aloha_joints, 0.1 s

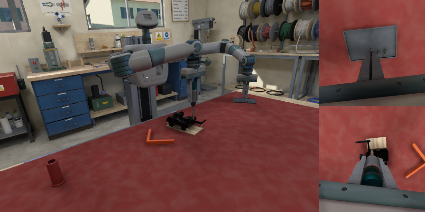R joints 93 23 -83 100 -85 98 -103, 583 -61 170, -1 0 -100, 0 -100 0, 34. L joints 106 72 -120 103 -87 72 155, 534 499 36, 2 -5 -100, 80 60 -1, 3. Torso joints 599. Base. Camera 1245 -705 481, -79 51 -35, 57 82 -7
[1.856, 1.261, -2.092, 1.797, -1.510, 1.264, 2.710, 0.02, 1.625, 0.410, -1.440, 1.748, -1.491, 1.711, -1.793, 0.26, 0.599, 0.000, 0.000, 0.000]

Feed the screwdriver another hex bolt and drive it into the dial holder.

[1.839, 1.234, -2.054, 1.807, -1.422, 1.217, 2.330, 0.00, 1.622, 0.409, -1.443, 1.744, -1.492, 1.711, -1.797, 0.00, 0.598, 0.000, 0.000, 0.000]
